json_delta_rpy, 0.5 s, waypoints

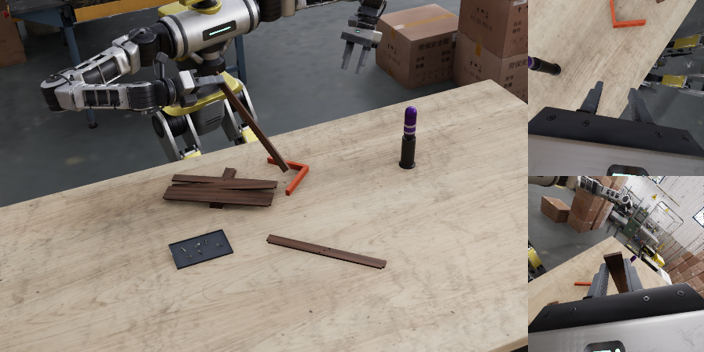R 391 -190 348, 3 98 -18, 68 11 73, 27. L 392 274 226, 8 -44 -89, -99 -12 -3, 45. Base. Camera 1706 -931 1139, -68 44 -59, 59 81 -7

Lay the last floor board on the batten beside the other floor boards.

{"right": {"position": {"x": -41.4, "y": 91.7, "z": -15.6}, "rotation": {"roll": 23.5, "pitch": -6.6, "yaw": 8.1}, "grip": 0.13}, "left": {"position": {"x": 53.4, "y": -72.5, "z": -16.8}, "rotation": {"roll": -8.3, "pitch": -26.3, "yaw": -11.8}}}
